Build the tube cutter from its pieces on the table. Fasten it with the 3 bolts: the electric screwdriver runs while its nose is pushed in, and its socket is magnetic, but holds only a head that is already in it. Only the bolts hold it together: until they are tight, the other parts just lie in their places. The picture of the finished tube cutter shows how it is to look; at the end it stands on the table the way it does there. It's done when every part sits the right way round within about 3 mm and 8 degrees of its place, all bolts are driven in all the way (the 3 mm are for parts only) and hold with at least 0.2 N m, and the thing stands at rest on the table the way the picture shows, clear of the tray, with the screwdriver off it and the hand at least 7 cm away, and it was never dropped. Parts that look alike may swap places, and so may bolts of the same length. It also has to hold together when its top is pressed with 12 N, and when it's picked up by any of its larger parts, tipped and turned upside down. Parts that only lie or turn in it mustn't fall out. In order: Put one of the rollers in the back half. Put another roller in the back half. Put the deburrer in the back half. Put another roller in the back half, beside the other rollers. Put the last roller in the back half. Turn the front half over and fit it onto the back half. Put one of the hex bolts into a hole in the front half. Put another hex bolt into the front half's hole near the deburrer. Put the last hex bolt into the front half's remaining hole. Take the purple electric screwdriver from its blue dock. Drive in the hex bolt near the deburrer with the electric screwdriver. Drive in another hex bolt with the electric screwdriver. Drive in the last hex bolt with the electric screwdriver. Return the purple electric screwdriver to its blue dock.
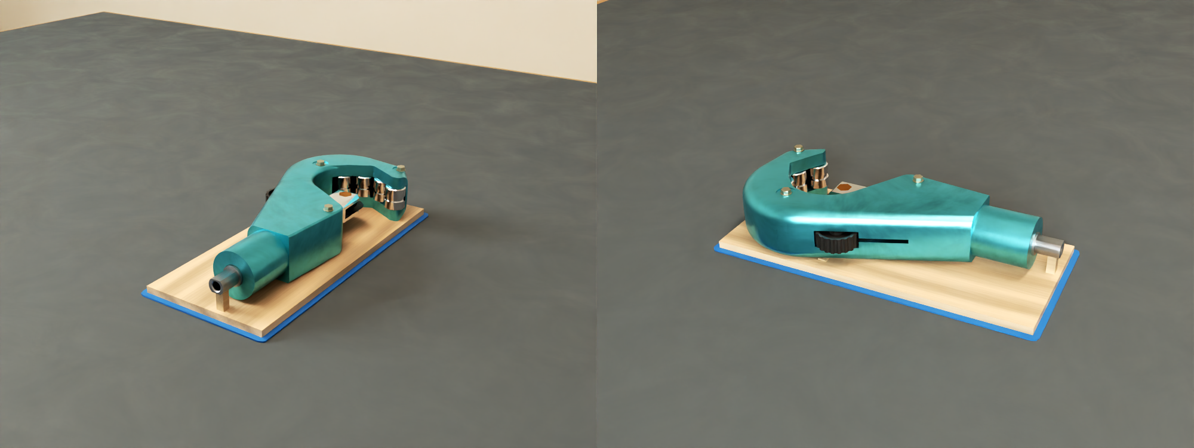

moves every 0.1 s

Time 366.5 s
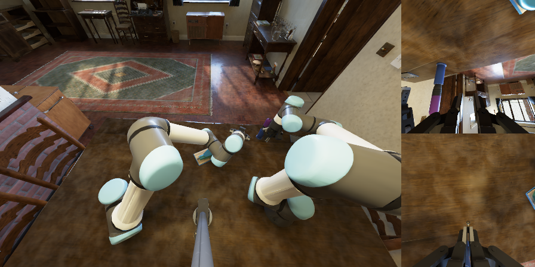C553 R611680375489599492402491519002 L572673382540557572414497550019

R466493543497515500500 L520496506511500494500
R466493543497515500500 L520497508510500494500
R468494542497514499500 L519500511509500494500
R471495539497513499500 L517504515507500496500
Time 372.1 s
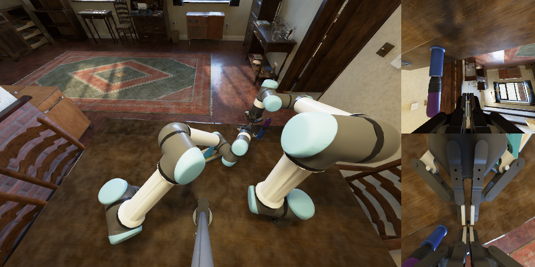C553 R590676401489599488413496550002 L586677394544539581413496549005

L500500500
hold
hold
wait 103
R500500500500500500506
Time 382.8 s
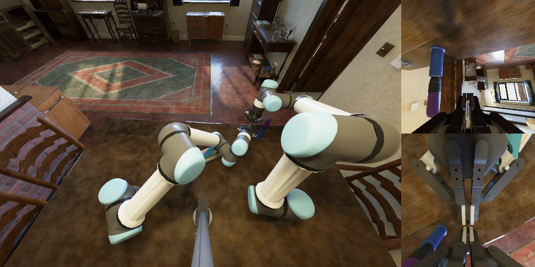C553 R590676401489599489413496550003 L586677394544539581413496549005

hold
hold
R501494501 L498499497
R503486503500500500508 L495496493
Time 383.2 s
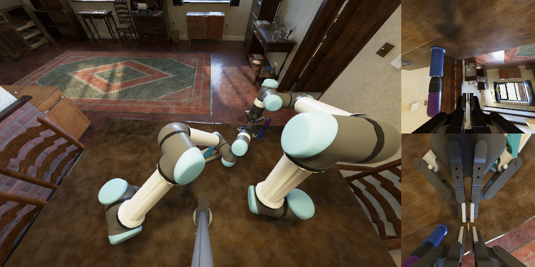C553 R591674401489599489413496550020 L586677393544539581413496549005

R510481499500502499500 L491494486498500501500
R520481491499506498500 L485494480496500502500
R530489483499510497500 L480497479493499504500
R537501475499513496500 L476502483490499506500
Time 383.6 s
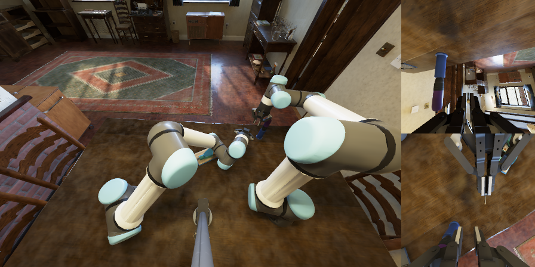C553 R601668396491599489419499559020 L579675385542546578413496549005

R542508470499514495500 L474503486487500507500
R543509468499514495500 L475504487486500507500
R541508470500514495500 L476504487486499507500
R541508472500515495500 L475504488487499507500
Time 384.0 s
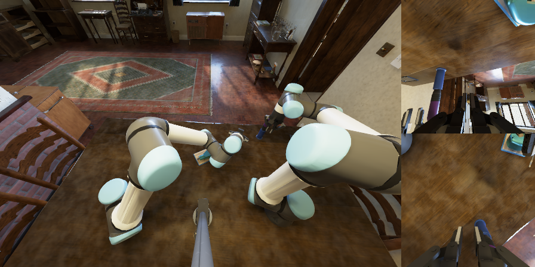C553 R619672383495599490434504575020 L568677379537564568413498550005

R543507476500516495500 L474504488487500507500
R546504479500516494500 L473505488486500507500
R548504484500516494500 L474505488486500507500
R547508488500516494500 L475506489487499507500
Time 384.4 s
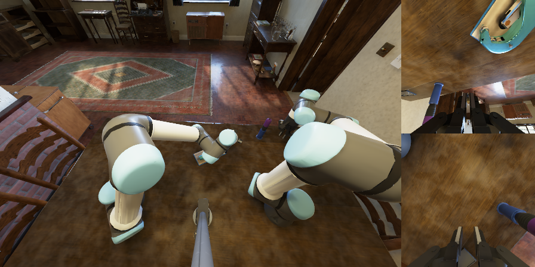C553 R640674375500600491455508589020 L556680374530579554413499550005

R550511494500517494500 L475506488487499507500
R552510501501517494500 L475504488487500507500
R552509506501517494500 L475504488487500507500
R550508510502516494500 L476504488487500507500
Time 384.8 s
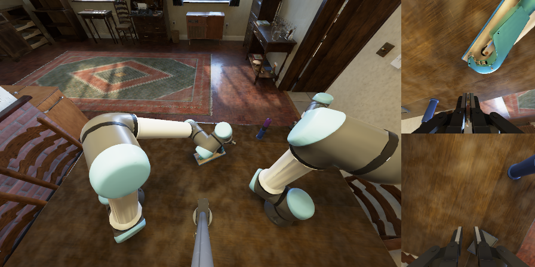C553 R662678376505600492480509598020 L545682368522590538413500550005

R548509515502516494500 L476503488487499507500
R547509519502515495500 L475502488487499507500
R545509522502514495500 L475502489487500507500
R544509523503514495500 L476502488487500507500
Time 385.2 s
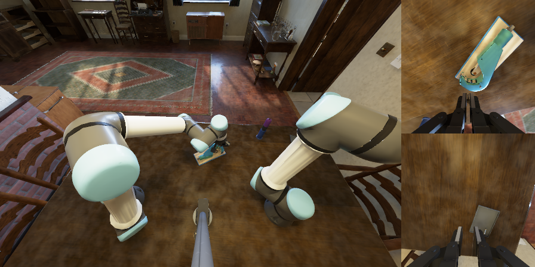C553 R682682384510599493503507600020 L534683363513597520413501549005

R543510524503514495500 L477504488488500507500
R543511525503515495500 L476507488488500507500
R540517523503513496500 L479513490489499506500
R535525519503510496500 L482518493491499505500
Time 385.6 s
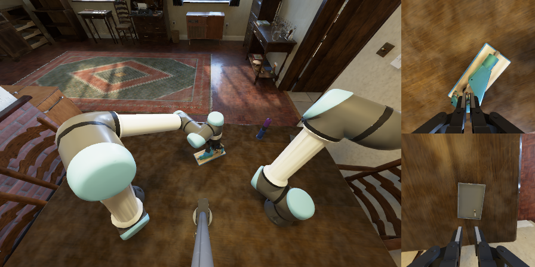C553 R700688394514599494524503597020 L525688357504600504412502548005

R524529512502507497500 L488520495494500504500
R511526506 L494517498
R503517503501501499500 L498510499
hold
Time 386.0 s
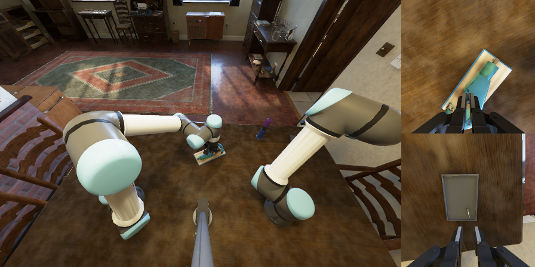C553 R705697396516599494529501596020 L522694356501600500412501548005

L500500500500500500500
hold
hold
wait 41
L501502500
